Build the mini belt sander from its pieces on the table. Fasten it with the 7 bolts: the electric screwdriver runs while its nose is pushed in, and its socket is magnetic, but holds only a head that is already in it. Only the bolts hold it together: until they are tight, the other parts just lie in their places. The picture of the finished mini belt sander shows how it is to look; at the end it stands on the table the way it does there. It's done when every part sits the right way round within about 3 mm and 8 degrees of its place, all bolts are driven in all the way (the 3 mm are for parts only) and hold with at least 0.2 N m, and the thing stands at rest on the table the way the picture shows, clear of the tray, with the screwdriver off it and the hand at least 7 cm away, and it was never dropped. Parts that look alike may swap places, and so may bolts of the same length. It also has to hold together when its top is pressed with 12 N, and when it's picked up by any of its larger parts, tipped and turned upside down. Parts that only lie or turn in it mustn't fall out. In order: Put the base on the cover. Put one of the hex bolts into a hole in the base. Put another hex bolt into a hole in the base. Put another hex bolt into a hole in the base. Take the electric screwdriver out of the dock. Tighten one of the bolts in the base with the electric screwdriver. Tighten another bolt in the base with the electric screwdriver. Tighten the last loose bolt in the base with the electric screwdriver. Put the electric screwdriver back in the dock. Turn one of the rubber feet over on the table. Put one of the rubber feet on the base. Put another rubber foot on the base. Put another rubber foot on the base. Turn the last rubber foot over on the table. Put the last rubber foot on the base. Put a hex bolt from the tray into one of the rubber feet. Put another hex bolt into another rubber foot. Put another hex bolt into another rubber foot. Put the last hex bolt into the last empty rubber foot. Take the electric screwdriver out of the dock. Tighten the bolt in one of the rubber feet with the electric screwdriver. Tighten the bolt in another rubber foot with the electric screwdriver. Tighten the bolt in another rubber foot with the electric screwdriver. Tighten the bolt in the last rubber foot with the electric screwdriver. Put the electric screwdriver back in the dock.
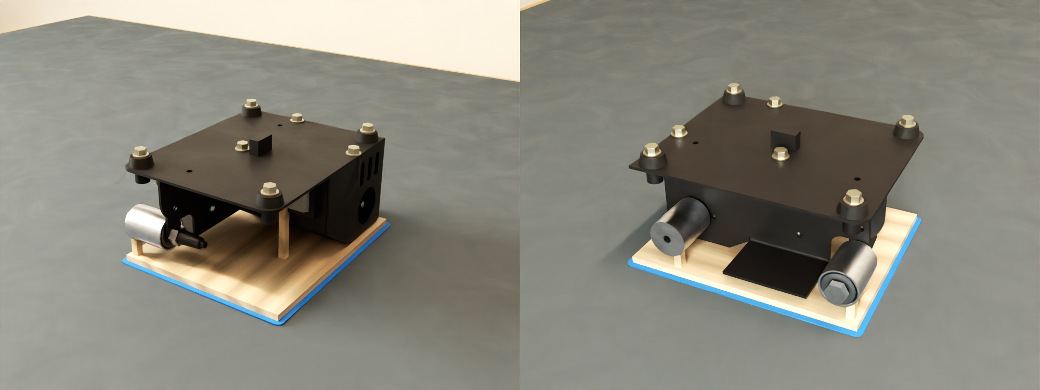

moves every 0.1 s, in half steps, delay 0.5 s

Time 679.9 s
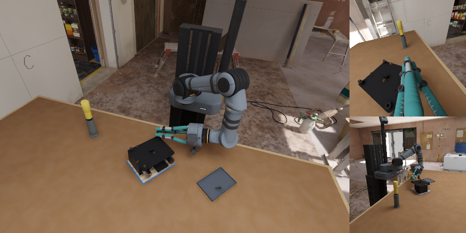C539 R498648402405519524512450586014e562576395

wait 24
R501502498
hold
R501502498
R500504500
hold
R500504500
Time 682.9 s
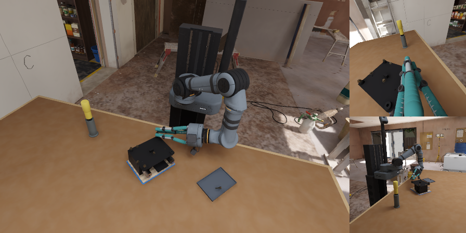C539 R498648402405519524512450586014e562577395

hold
R500504500
R500504500
R500506500
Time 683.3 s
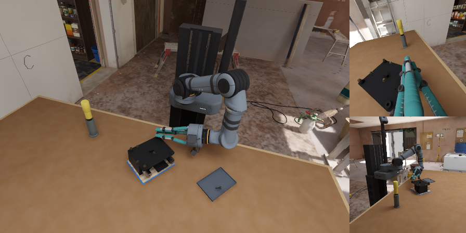C539 R499648402405519524512450586014e562577395

hold
R499506502
hold
R500504500
